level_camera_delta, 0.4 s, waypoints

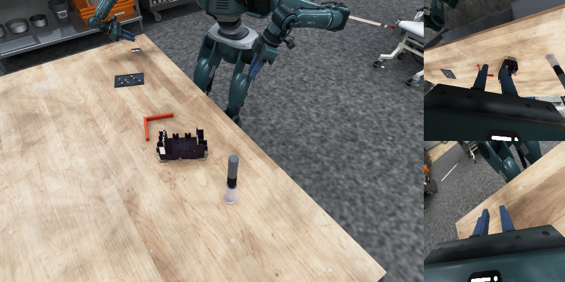R -449 814 1512, 82 53 23, 16 17 -97, 24. L 145 606 881, -38 92 -2, 6 0 -100, 28. Base. Camera 1654, 0 75 67, 100 0 0

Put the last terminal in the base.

R467537483483487490500 L500500500 B500500500
